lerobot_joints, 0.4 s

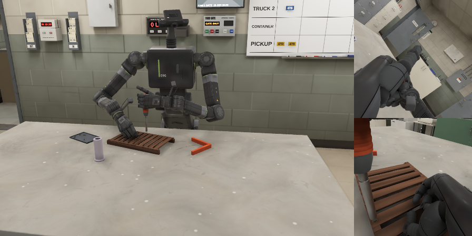R joints 28 41 -36 102 68 -42 13, 485 -105 27, -5 57 -82, 91 37 20, 6, tips 18 32 106, 18 62 108, 6 44 74, -10 40 66, -21 39 60. L joints 28 12 -37 106 93 -37 30, 394 -125 231, -42 -90 8, -90 41 -11, 0, tips 68 -94 80, 22 -40 72, 5 -34 64, -12 -32 62, -28 -42 72. Torso joints 249. Base. Camera 1930 341 618, -94 -15 -31, -16 99 -1
{"right_j1.pos": 28.2, "right_j2.pos": 40.6, "right_j3.pos": -36.4, "right_j4.pos": 101.9, "right_j5.pos": 68.3, "right_j6.pos": -42.3, "right_j7.pos": 12.5, "right_grip.pos": 6, "right_thumb_x.pos": 17.8, "right_thumb_y.pos": 31.6, "right_thumb_z.pos": 106.1, "right_index_x.pos": 18.2, "right_index_y.pos": 62.0, "right_index_z.pos": 108.1, "right_middle_x.pos": 6.1, "right_middle_y.pos": 43.6, "right_middle_z.pos": 74.3, "right_ring_x.pos": -9.6, "right_ring_y.pos": 39.8, "right_ring_z.pos": 65.6, "right_little_x.pos": -20.9, "right_little_y.pos": 38.8, "right_little_z.pos": 59.6, "left_j1.pos": 27.5, "left_j2.pos": 12.3, "left_j3.pos": -37.4, "left_j4.pos": 105.6, "left_j5.pos": 93.2, "left_j6.pos": -36.8, "left_j7.pos": 30.1, "left_grip.pos": 0, "left_thumb_x.pos": 67.8, "left_thumb_y.pos": -94.0, "left_thumb_z.pos": 79.7, "left_index_x.pos": 21.9, "left_index_y.pos": -40.0, "left_index_z.pos": 71.6, "left_middle_x.pos": 5.1, "left_middle_y.pos": -33.9, "left_middle_z.pos": 63.5, "left_ring_x.pos": -11.5, "left_ring_y.pos": -32.0, "left_ring_z.pos": 61.7, "left_little_x.pos": -28.3, "left_little_y.pos": -42.2, "left_little_z.pos": 72.0, "t1.pos": 249.5, "forward.pos": 0.0, "left.pos": 0.0, "turn_left.pos": 0.0}

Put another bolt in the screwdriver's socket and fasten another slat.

{"right_j1.pos": 29.5, "right_j2.pos": 41.4, "right_j3.pos": -35.6, "right_j4.pos": 104.2, "right_j5.pos": 67.9, "right_j6.pos": -44.3, "right_j7.pos": 15.2, "right_grip.pos": 7, "right_thumb_x.pos": 17.5, "right_thumb_y.pos": 31.2, "right_thumb_z.pos": 107.0, "right_index_x.pos": 18.0, "right_index_y.pos": 61.2, "right_index_z.pos": 108.0, "right_middle_x.pos": 6.1, "right_middle_y.pos": 43.6, "right_middle_z.pos": 74.1, "right_ring_x.pos": -9.6, "right_ring_y.pos": 40.2, "right_ring_z.pos": 65.0, "right_little_x.pos": -21.2, "right_little_y.pos": 39.4, "right_little_z.pos": 59.0, "left_j1.pos": 28.5, "left_j2.pos": 12.6, "left_j3.pos": -37.6, "left_j4.pos": 106.4, "left_j5.pos": 91.9, "left_j6.pos": -36.7, "left_j7.pos": 32.4, "left_grip.pos": 0, "left_thumb_x.pos": 64.8, "left_thumb_y.pos": -95.3, "left_thumb_z.pos": 80.1, "left_index_x.pos": 22.2, "left_index_y.pos": -41.4, "left_index_z.pos": 66.1, "left_middle_x.pos": 5.2, "left_middle_y.pos": -37.3, "left_middle_z.pos": 58.5, "left_ring_x.pos": -11.1, "left_ring_y.pos": -34.5, "left_ring_z.pos": 57.8, "left_little_x.pos": -28.5, "left_little_y.pos": -42.5, "left_little_z.pos": 70.7, "t1.pos": 249.6, "forward.pos": 0.0, "left.pos": 0.2, "turn_left.pos": 0.0}
